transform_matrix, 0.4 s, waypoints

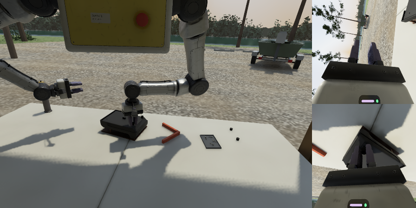R 150 -32 858, -1 -1 -100, -26 96 0, 14. L 317 251 995, 43 -90 0, 0 0 -100, 26. Base. Camera -604 -33 1287, 91 -14 -40, -14 -99 3
right matrix: -0.964 -0.265 -0.008 0.150 -0.265 0.964 -0.006 -0.032 0.010 -0.004 -1.000 0.858; gripper: 0.014
left matrix: -0.905 -0.002 0.426 0.317 -0.426 -0.004 -0.905 0.251 0.003 -1.000 0.003 0.995; gripper: 0.026
base: 0.000 0.000 0.000

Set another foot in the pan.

right matrix: -0.964 -0.264 -0.008 0.150 -0.264 0.964 -0.003 -0.031 0.009 -0.001 -1.000 0.851; gripper: 0.000
left matrix: -0.904 -0.002 0.427 0.317 -0.427 -0.005 -0.904 0.251 0.004 -1.000 0.003 0.995
